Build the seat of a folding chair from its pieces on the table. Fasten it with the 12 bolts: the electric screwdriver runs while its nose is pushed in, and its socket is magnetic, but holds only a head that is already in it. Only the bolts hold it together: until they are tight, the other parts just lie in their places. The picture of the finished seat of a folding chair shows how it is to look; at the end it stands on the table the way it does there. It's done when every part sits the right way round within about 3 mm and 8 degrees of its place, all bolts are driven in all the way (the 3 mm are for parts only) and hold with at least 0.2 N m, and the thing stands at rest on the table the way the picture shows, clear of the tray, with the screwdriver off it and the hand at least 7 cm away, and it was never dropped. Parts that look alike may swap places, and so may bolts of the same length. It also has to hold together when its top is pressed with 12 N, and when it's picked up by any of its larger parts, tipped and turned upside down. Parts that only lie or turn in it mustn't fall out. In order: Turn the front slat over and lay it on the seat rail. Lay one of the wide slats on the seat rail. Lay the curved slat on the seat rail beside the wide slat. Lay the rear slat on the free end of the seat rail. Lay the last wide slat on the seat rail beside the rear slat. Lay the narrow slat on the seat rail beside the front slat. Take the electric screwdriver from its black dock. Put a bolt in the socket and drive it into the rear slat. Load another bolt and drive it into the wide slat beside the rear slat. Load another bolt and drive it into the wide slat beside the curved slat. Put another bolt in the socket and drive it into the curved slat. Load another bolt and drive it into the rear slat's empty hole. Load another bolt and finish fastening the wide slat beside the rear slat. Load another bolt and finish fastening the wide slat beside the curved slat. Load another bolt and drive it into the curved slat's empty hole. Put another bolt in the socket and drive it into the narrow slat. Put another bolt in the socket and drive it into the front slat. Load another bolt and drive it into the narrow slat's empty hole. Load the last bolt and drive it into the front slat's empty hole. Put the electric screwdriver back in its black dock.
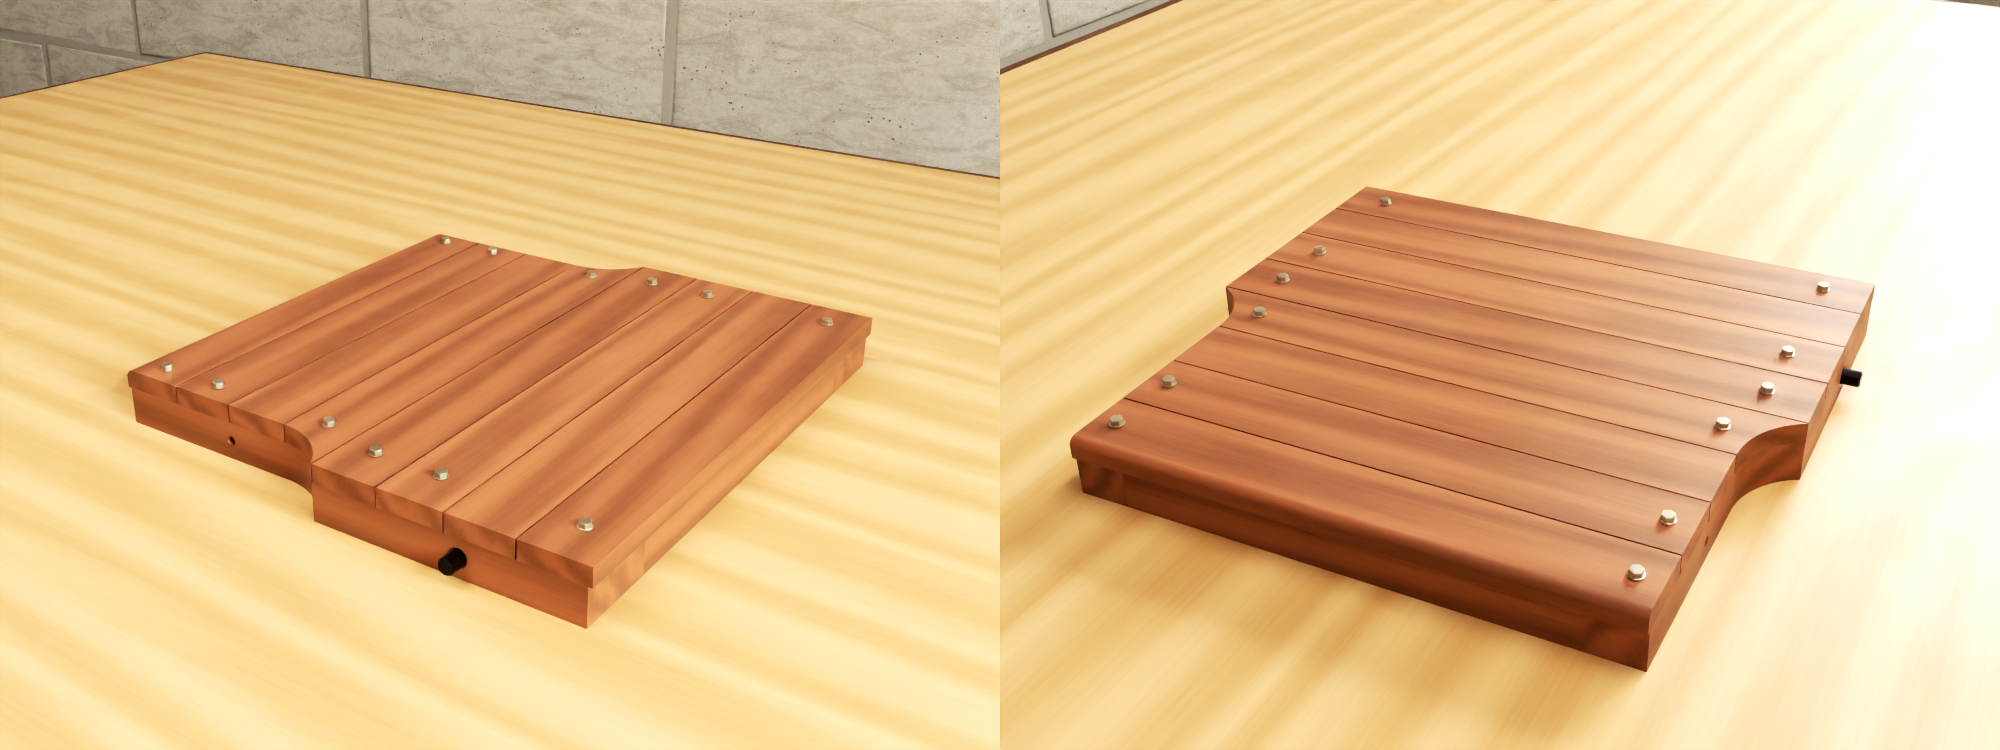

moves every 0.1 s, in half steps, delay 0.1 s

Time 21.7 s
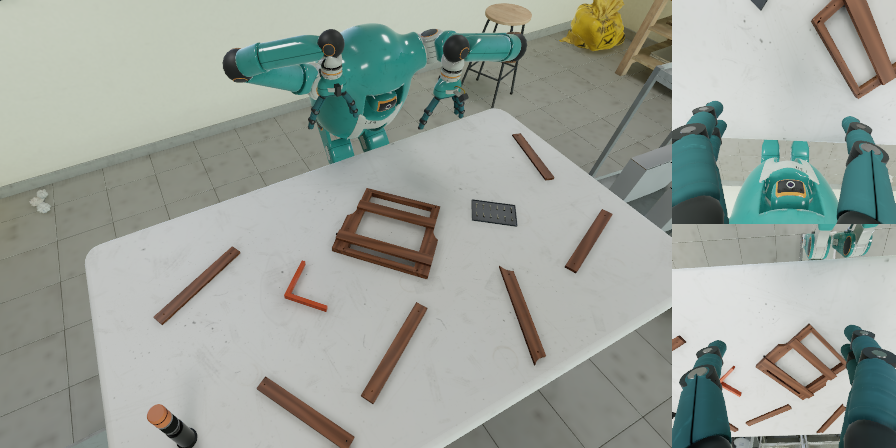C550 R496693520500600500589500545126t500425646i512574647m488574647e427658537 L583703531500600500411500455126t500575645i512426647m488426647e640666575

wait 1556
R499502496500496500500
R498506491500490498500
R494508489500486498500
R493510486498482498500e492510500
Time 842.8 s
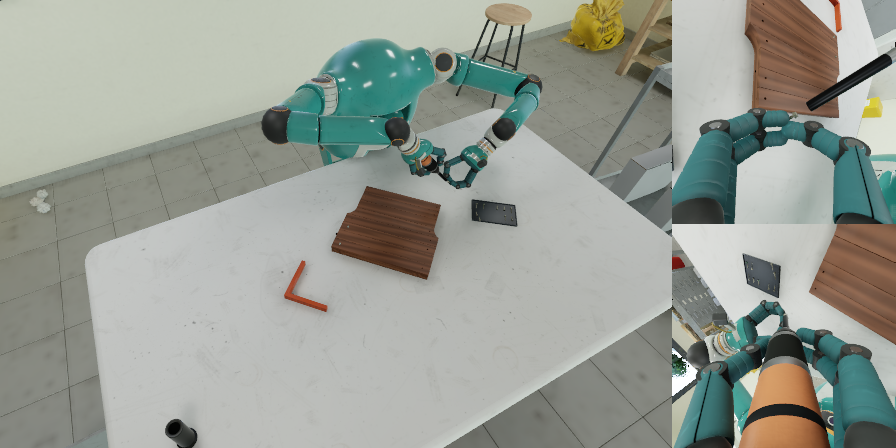C550 R572713485557577529420559501026t500478645i512521646m488521646e464661468 L591742496434567467425442532000t500506629i512497630m488497630e669706579

R505506503
R502500500500500500500 L500498500
hold
hold
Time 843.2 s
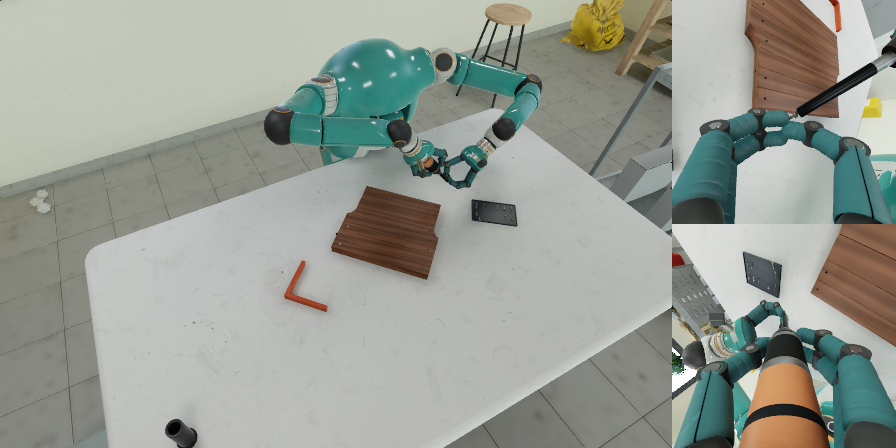C550 R572714486557577529420560500026t500478645i512521646m488521646e464662468 L591741496434567467425442532000t500506629i512497630m488497630e669706579

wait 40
R502502500
R504504501
R503504503
hold
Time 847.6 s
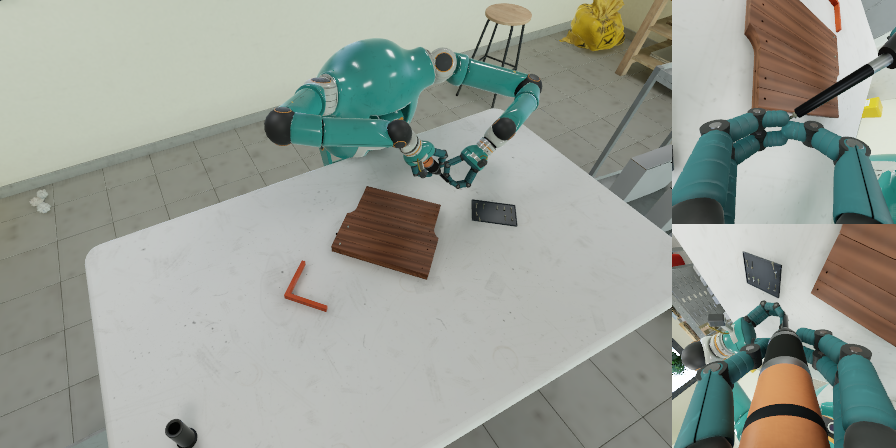C550 R573715486557577529420560501026t500478645i512521646m488521646e465662467 L591741496434567467425442532000t500506629i512497630m488497630e669706579

hold
Lm500502499
hold
hold
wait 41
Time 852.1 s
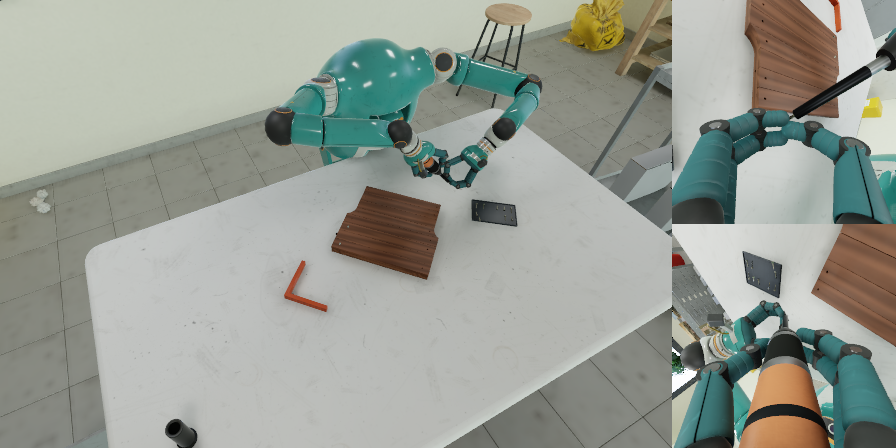C550 R573715486557577529420560501026t500478645i512521646m488520646e465662467 L591741496434567467425442532000t500506629i512497630m488497630e669706579

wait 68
Rm500488496
L500502500
Lt500499500i500500499m500500499
Lt500502500i500496500m500496500
Lt500504501i500494501m500493501
Lt500505501i500494501
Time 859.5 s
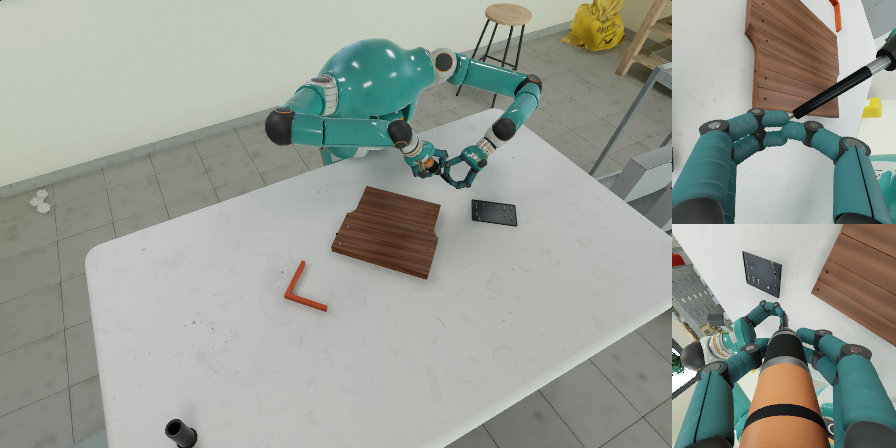C550 R573715486557577529420560501026t500478645i512521646m488520646e465662467 L591742496434567467425442532000t500506629i512496630m488496630e669706579

hold
hold
hold
hold
R496496499 L503496503
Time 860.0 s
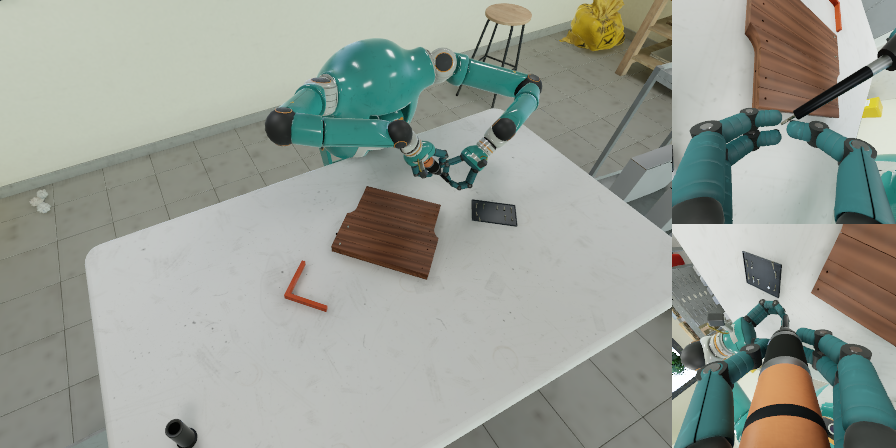C550 R573715486557577529420560500026t500478645i512521646m488520646e465662467 L591742496434567467425442532004t500511630i512490631m488490631e669706579

R492494498500500502500 L507492506
R478490495497500505500 L517490508505498495500
R463490490496502509500 L531492507514494491500
R443490488494504517500 L547498502524486485500
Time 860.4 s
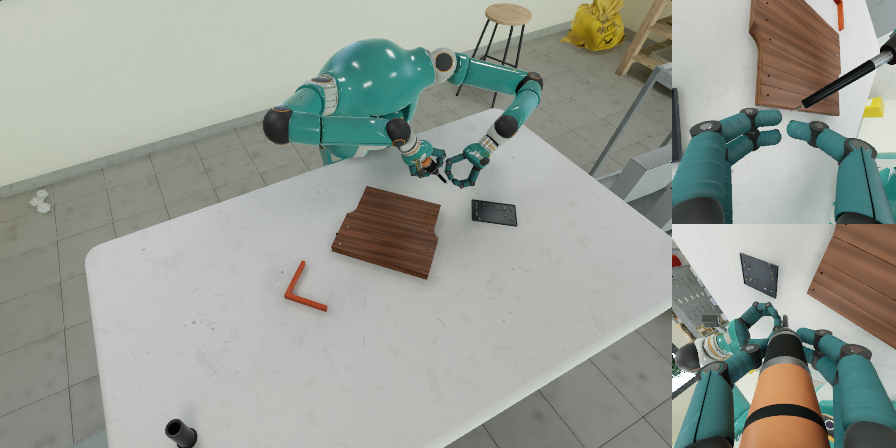C550 R568713485555579527418557500026t500478645i512521646m488520646e462661469 L595740497437571468423443528004t500511630i512490631m488490631e669703580

R427492486493504523500 L560508499533480479500
R417496486490506527500e458478526 L571518493543474472500
R409500484490506528500m500489496 L576530488548470465500
R405504484487508530500 L579536486550466460500
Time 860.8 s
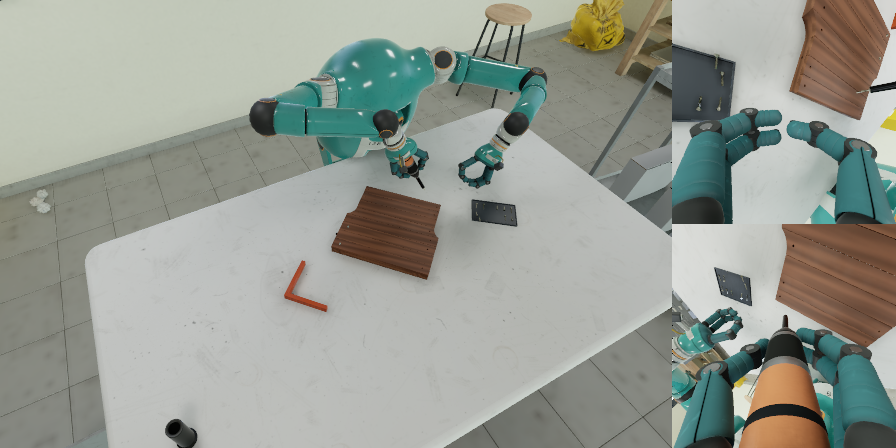C550 R553713482542588521410543500026t500478645i512521646m488520646e455658472 L608743497453586480412453502004t500511630i512490631m488490631e669698577

R405506484487508530500 L578540488548464457500
R407510486487508530500 L576544488542462456500
R407514486487506530500 L572548489538464455500
R409516484487506530500e466502523 L563550491531470462500
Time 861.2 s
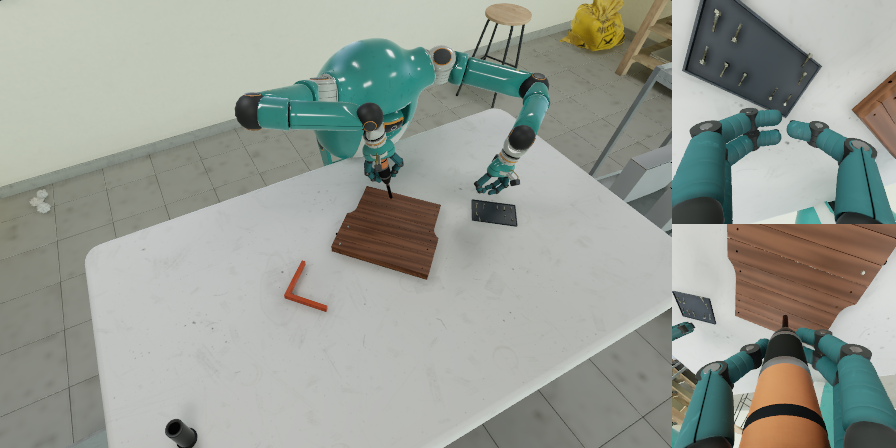C550 R533715479523597511403523503026t500478645i512521646m488520646e445657478 L625753495484599503407487465004t500511630i512490631m488490631e665696563

R414516483488508528500 L551550493521476468500e479506457
R427520488491506525500 L536548495513484476500
R444524492492504519500 L521540496507490485500
R464528494495504513500 L508534500
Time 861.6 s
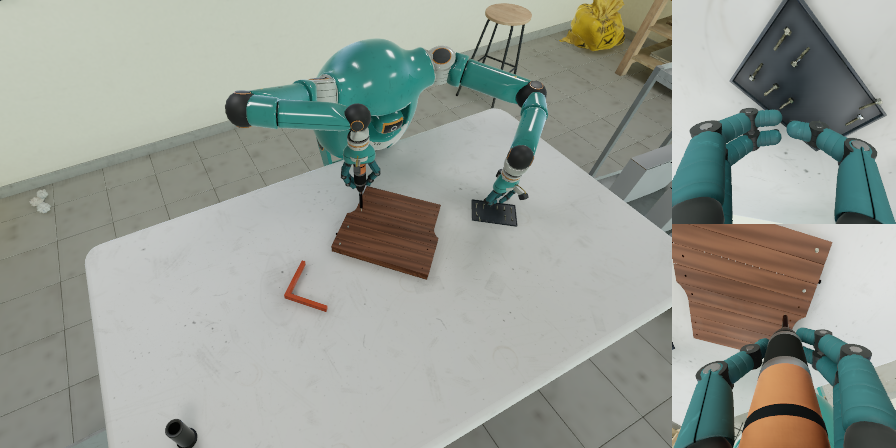C550 R514721475504600501400504506026t500478645i512521646m488520646e437659483 L636764494504598518414512450004t500511630i512490631m488490631e660698553

R480526498496502507500 L502524500
R492520500 L500514500
R498512502 L500508500
R500506500
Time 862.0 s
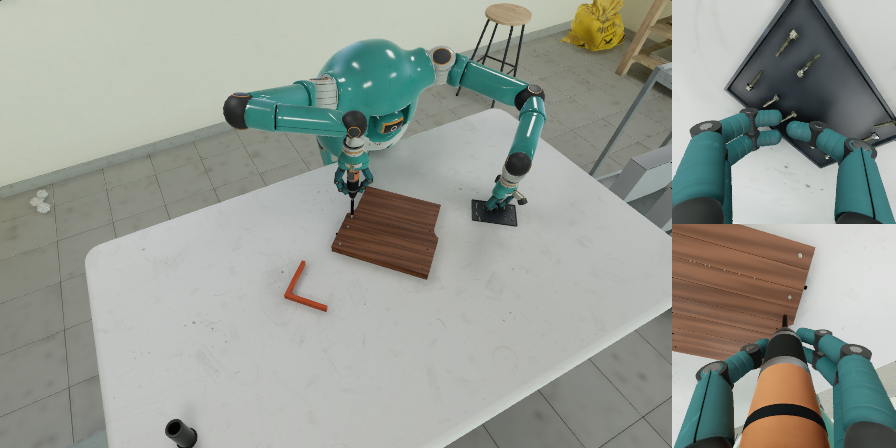C550 R511725475501600500400501507026t500478645i512521646m488520646e436661483 L636767494505598518414513450004t500511629i512490631m488490631e660700553

L500504500
R502498500
Lm500499500
hold
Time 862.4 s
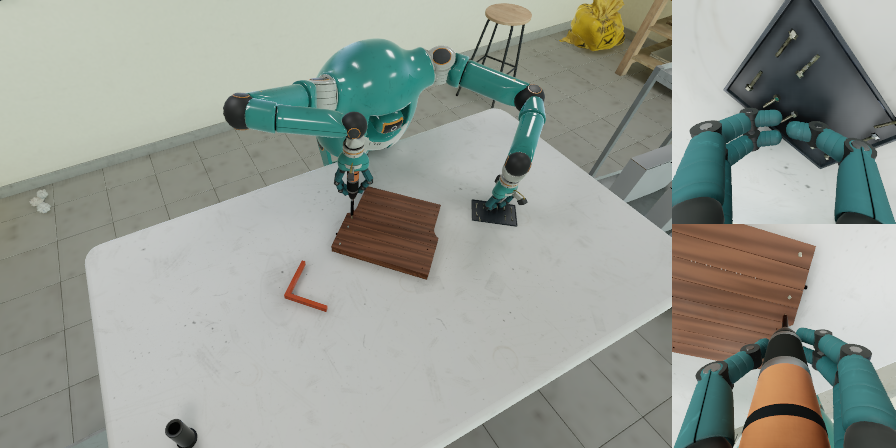C550 R511726475501600500400501507026t500478645i512521646m488520646e436661483 L637767494505598518414513450004t500511629i512490631m488491630e660700553

Lt500500501
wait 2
R500498500
hold
Lt500501501
hold
Lt500501502
Lt500502502m500500501
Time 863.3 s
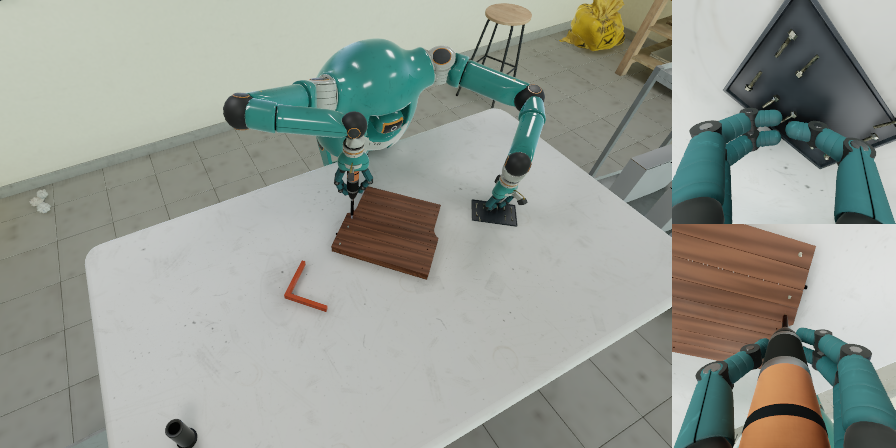C550 R511726475501600500400501507026t500478645i512521646m488520646e436661483 L636767493505598518414513450003t500511629i512490631m488490631e660700553

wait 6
Lt500502502
hold
hold
hold
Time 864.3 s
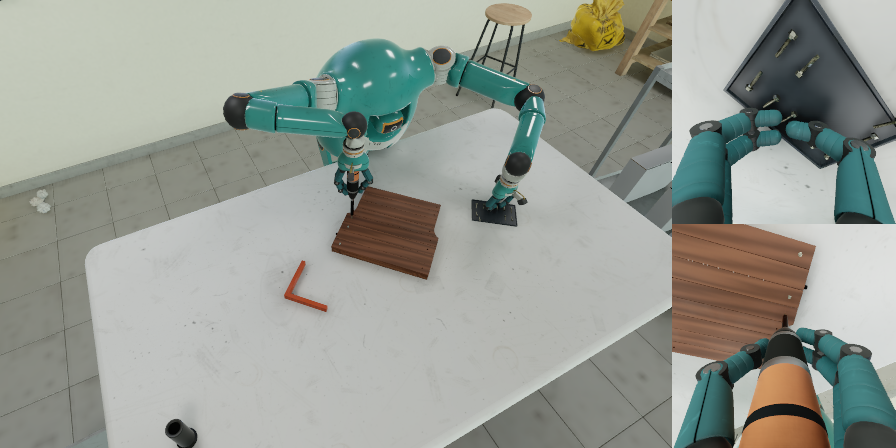C550 R511726475501600500400501507026t500478645i512521646m488520646e436661483 L637767494505598518414513450003t500511629i512490631m488490631e660700553

Lt500503502
hold
hold
Lm500499500
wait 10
Lt500503502
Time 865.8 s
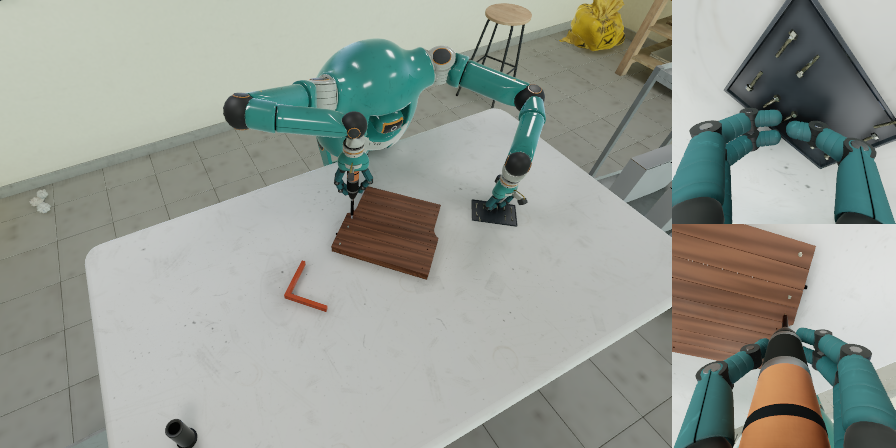C550 R511726475501600500400501507026t500478645i512521646m488520646e436661483 L637767494505598518414513450004t500511629i512490631m488490631e660700553

hold
hold
hold
hold
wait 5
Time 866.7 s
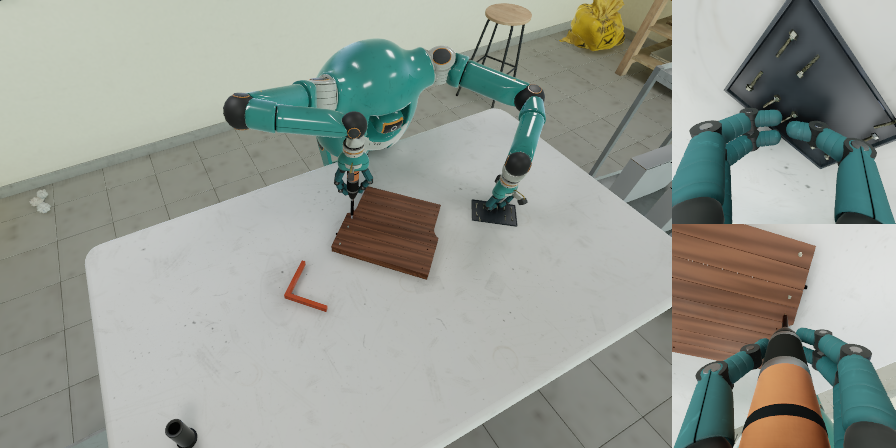C550 R511726475501600500400501507026t500478645i512521646m488520646e436661483 L637767494505598518414513450004t500511629i512490631m488490631e660700553

hold
hold
hold
hold
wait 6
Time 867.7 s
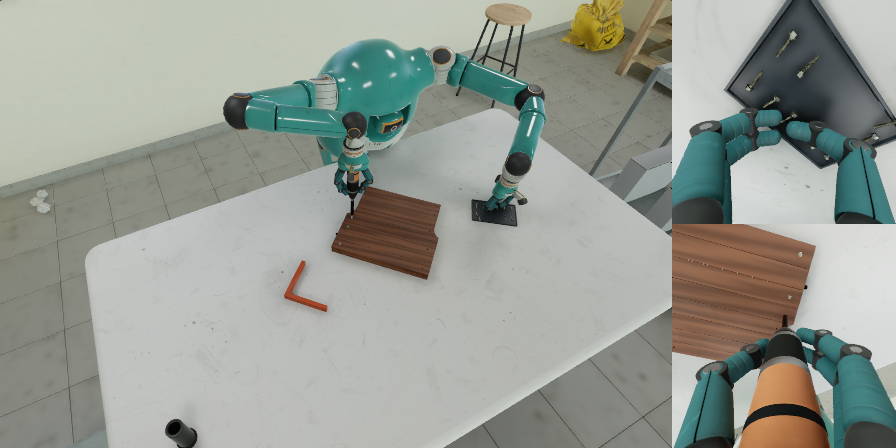C550 R511726475501600500400501507026t500478645i512521646m488520646e436661483 L637767494505598518414513450004t500511629i512490631m488490631e660700553

hold
hold
Lt500503503
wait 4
R500500500 Lt500496501i500505500m500505500
R500506500 Lt500496500
R500508500 Lt500495500i500505500m500505500
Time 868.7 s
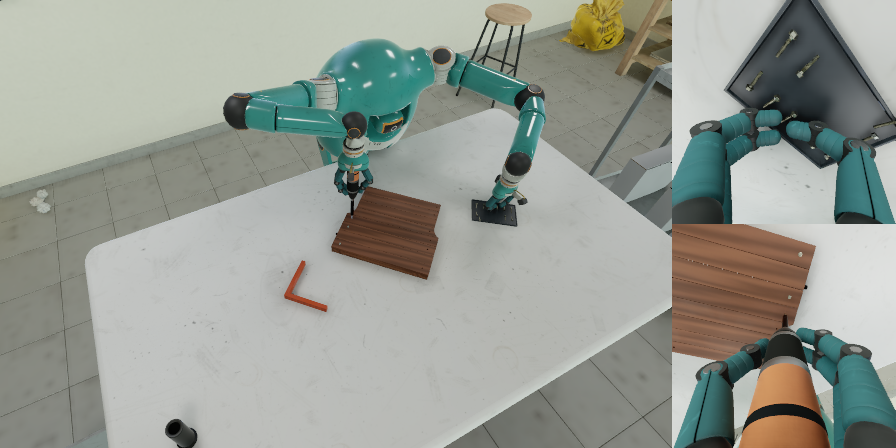C550 R511726475501600500400501507026t500478645i512521646m488520646e436661483 L636767493504598518414513450000t500509630i512492631m488492631e660700553

Lt500500499i500501499m500501499
L500504500502500500500t500498498i500502499m500502499
Lt500496497i500504498m500503498
hold
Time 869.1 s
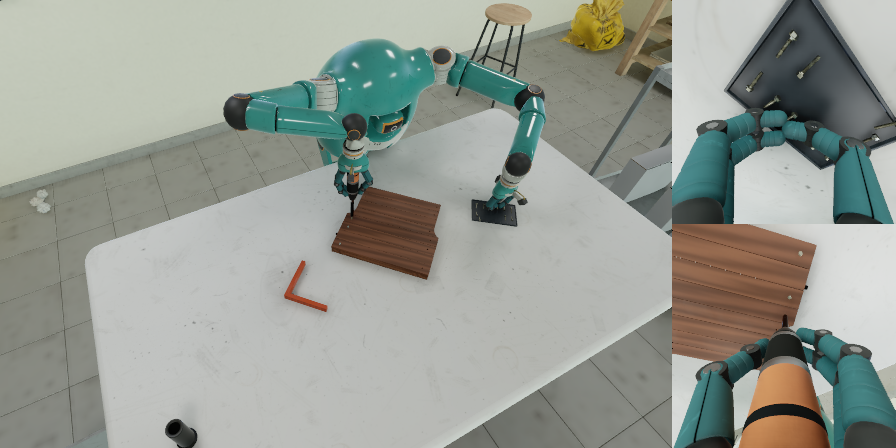C550 R511727475501600500400501507026t500478645i512521646m488520646e436661483 L637767493505598518415513450000t500506628i512495629m488495629e660700552

Lt500498499i500501500m500501500
hold
hold
hold
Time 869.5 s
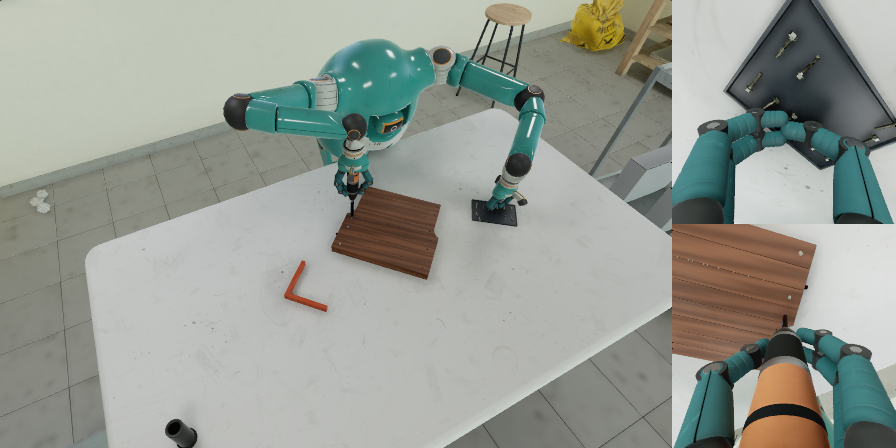C550 R511727475501600500400501507026t500478645i512521646m488520646e436661483 L637767493505598518415513450000t500506628i512496629m488496629e660700552

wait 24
R502502500 L500500502
R500504500 L500498502
R500506500 L500492500
R500506500 L500484498
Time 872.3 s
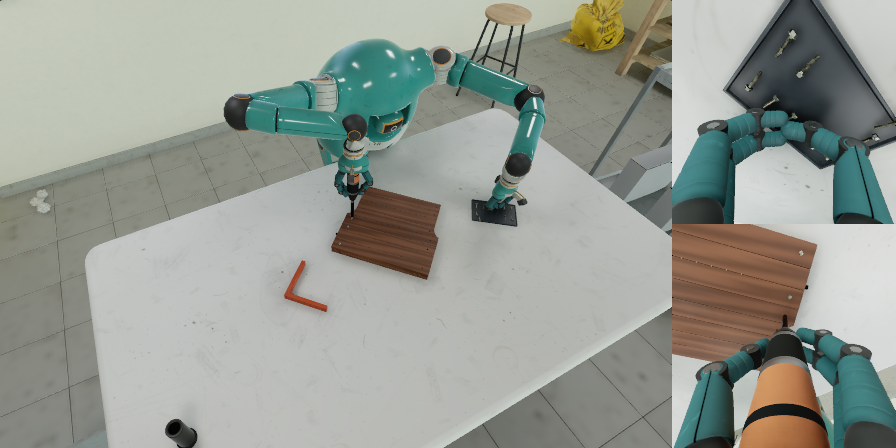C550 R511728475501600500400501507026t500478645i512521646m488520646e436662483 L637767494504598519414513450000t500506628i512496629m488496629e660700552

R502506500 L500474500
R500506500 L498466502
R500508500 L489458502495506505500
R500512500 L479454502491510512500
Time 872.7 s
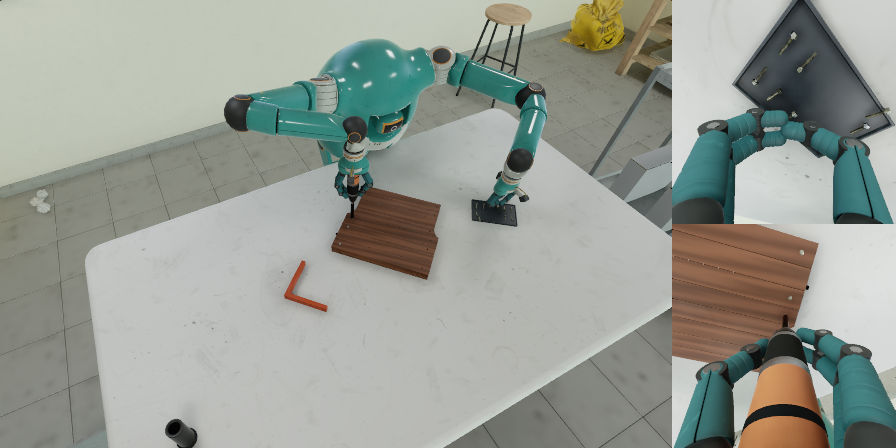C550 R511729475501600499400501507026t500478645i512521646m488520646e437662482 L636761494504598518414513450000t500505628i512496630m488496629e661697553

R500514500 L467454503485516521500
R498516500 L452458506479524530500
R498514500 L437462507474530535500
R500516500t500517493m500488496 L427468507469532538500
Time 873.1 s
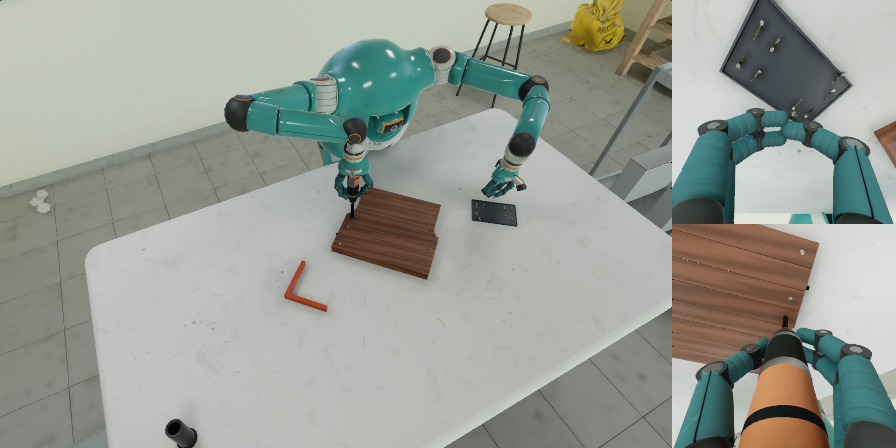C550 R511730475501600499400501507025t500478645i512521646m488520646e437662482 L627751494488599505407491463000t500505628i512496630m488496629e664695561

L423472506465532539500
Rt500518493 L421476505461532541500
Ri500485496m500487496 L421480507457532538500
L421484507453532537500
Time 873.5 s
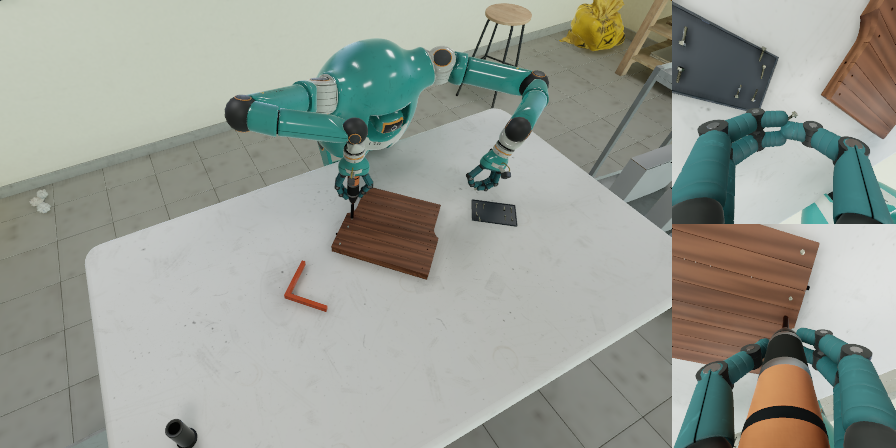C550 R511731475501600499400501507025t500478645i512521646m488520646e437662482 L609745495460590485409459494000t500505628i512496630m488496629e668699571

R498516502 L429488505456528531500
L440492503462522526500e505528536
L455496500469516520500
R498516498 L469498501479510514500
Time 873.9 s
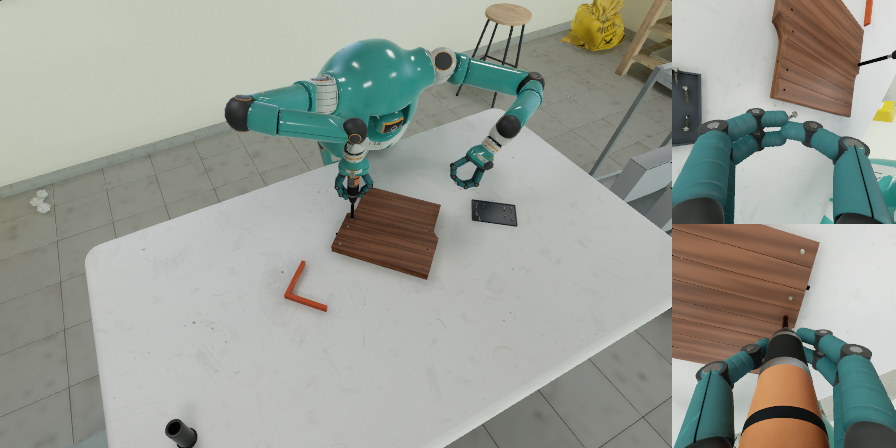C550 R511731475501600499400501507025t500478645i512521646m488520646e437662482 L596742496440574471420444523000t500505628i512496630m488496629e669703578

L482500500488506508500
Rm500488496
Ri500486495
R498516500
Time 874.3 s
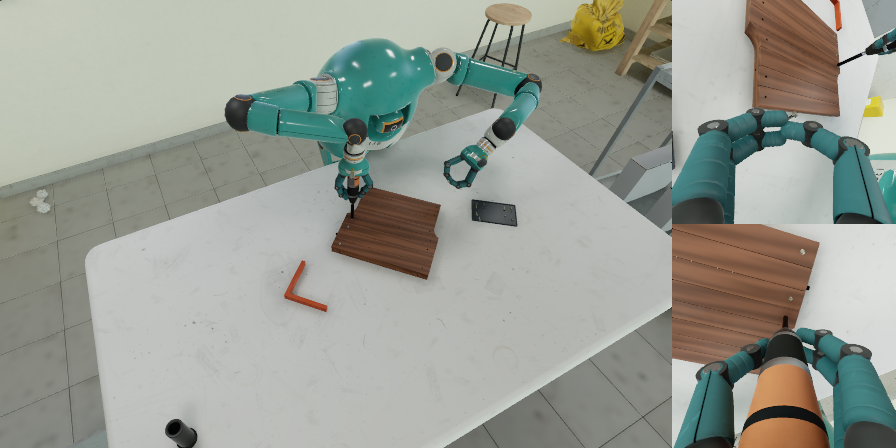C550 R511731475501600499400501507025t500478645i512521646m488520646e437662482 L591742497434567466425443533000t500505628i512496630m488496629e669706580

hold
hold
Ri500485496m500487496
hold
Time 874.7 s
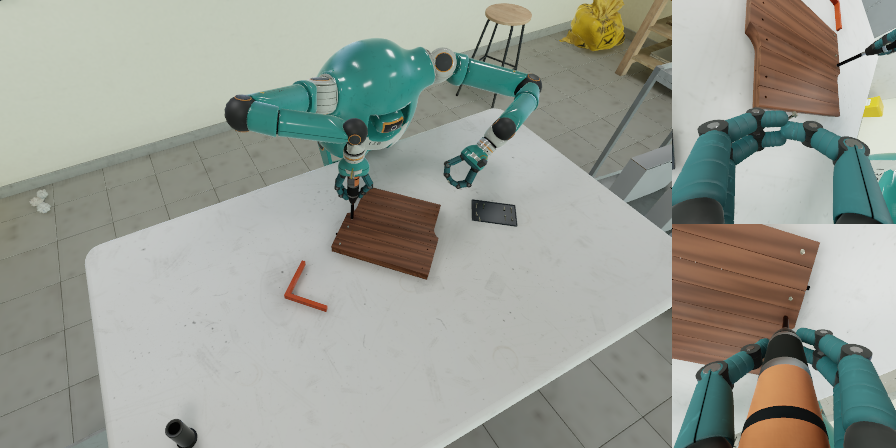C550 R511731475501600499400501507025t500478645i512521646m488520646e437662482 L591742497434567466425442533000t500505628i512496630m488496629e669706580

hold
hold
R498516500
Rm500488496
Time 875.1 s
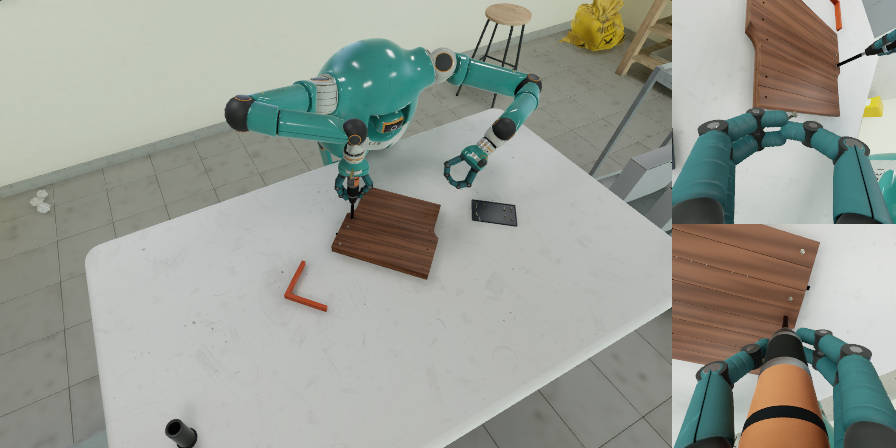C550 R511731475501600499400501507025t500478645i512521646m488520646e437662482 L591742497434567466425442533000t500505628i512496630m488496629e669706580

Ri500486495
hold
hold
hold
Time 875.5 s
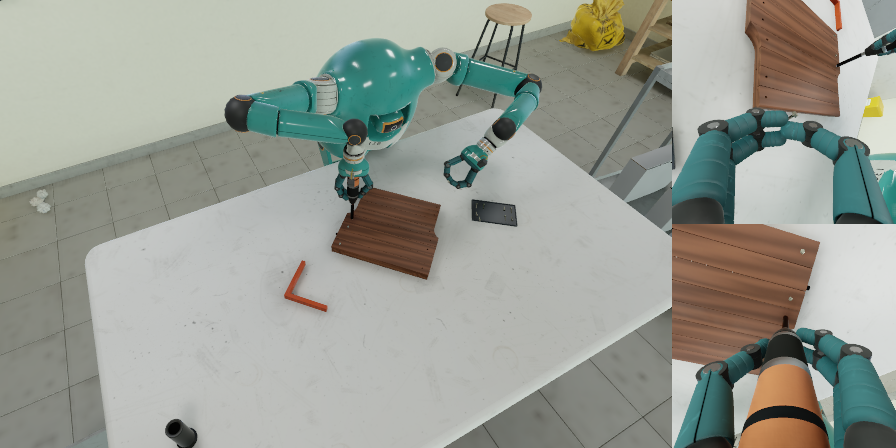C550 R511731475501600499400501507025t500478645i512521646m488520646e437662482 L591742497434567466425442533000t500505628i512496630m488496629e669706580

Rm500487496
R500516500
hold
R498514500
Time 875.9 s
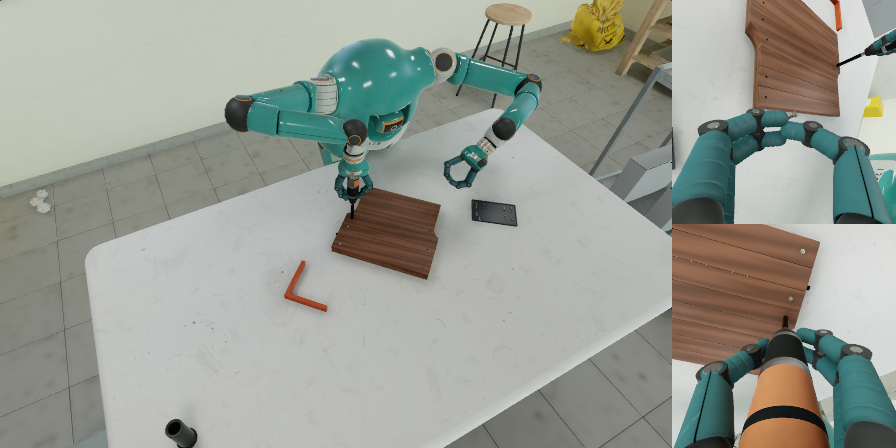C550 R511732475501600499400501507025t500478645i512521646m488520646e437662482 L591742497434567466425442533000t500505628i512496630m488496629e669706580

Ri500485496
R498514500
hold
hold
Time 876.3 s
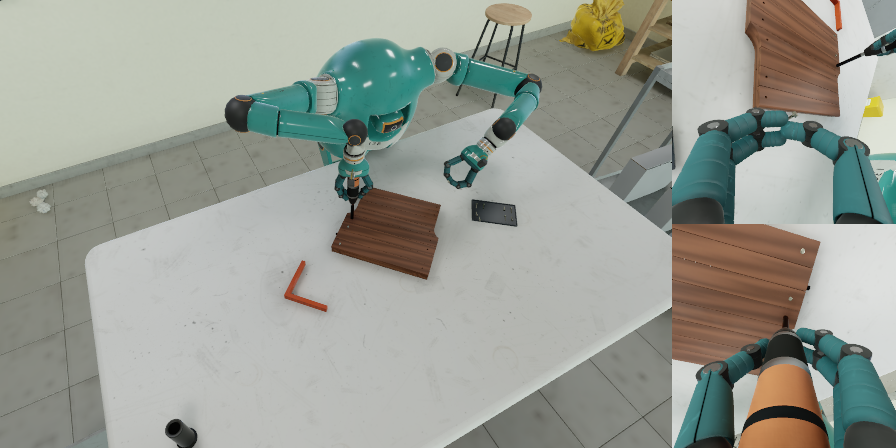C550 R511732475501600499400501507025t500478645i512521646m488520646e437662482 L591742497434567466425442533000t500505628i512496630m488496629e669706580

R498514500
Rm500488496
R498514500
Ri500486495
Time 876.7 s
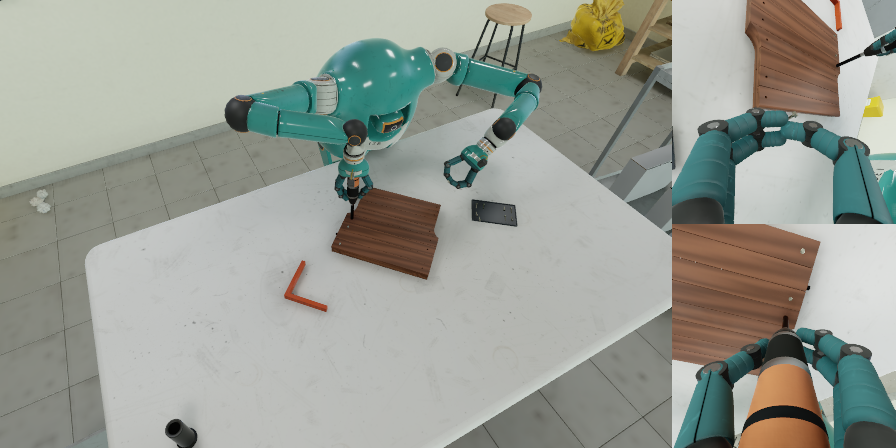C550 R511732475501600499400501507025t500478645i512521646m488520646e437662482 L591742497434567466425442533000t500505628i512496630m488496629e669706580

hold
hold
hold
Rm500487496
